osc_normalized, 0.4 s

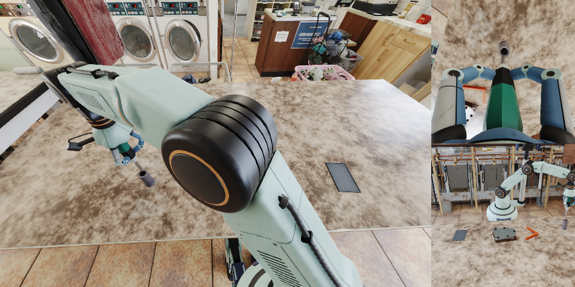R 345 490 229, -2 4 -100, 99 14 -2, 29, tips 0 -22 132, 19 10 133, -20 12 132. Base. Camera 58 207 639, 62 -3 -79, -4 -100 0

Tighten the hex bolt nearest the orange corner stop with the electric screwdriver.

[0.024, -0.263, 0.006, -0.020, 0.010, -0.393, 0.80, 0.000, 0.000, 0.000, 0.000, 0.000, 0.000, 0.000, 0.000, 0.000, 0.000, 0.000, 0.000]
